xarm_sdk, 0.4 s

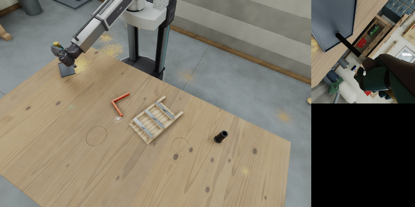R 569 -255 121, -86 -49 -13, 51 -83 -23, 0, tips 36 64 103, 19 32 73, 6 29 74, -8 26 68, -20 28 67. Base. Camera 1118 742 943, -50 -21 -84, -49 87 7
arm.set_servo_cartesian([568.9, -255.4, 121.1, -120.1, 74.4, 90.7])
arm.set_gripper_position(0)
arm.move_thumb(35.8, 63.9, 102.5)
arm.move_index(19.0, 31.7, 73.5)
arm.move_middle(5.7, 28.9, 73.9)
arm.move_ring(-7.9, 26.1, 68.3)
arm.move_little(-20.0, 27.6, 66.8)
base.move(0.0, 0.0, 0.0)

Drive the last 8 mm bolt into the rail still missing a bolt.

arm.set_servo_cartesian([578.9, -254.1, 121.1, -121.0, 74.4, 97.6])
arm.move_thumb(34.1, 65.7, 101.6)
arm.move_index(20.1, 30.7, 66.5)
arm.move_middle(5.8, 28.9, 73.7)
arm.move_ring(-7.5, 27.0, 59.4)
arm.move_little(-17.1, 28.6, 51.9)
base.move(0.0, -0.2, 0.0)
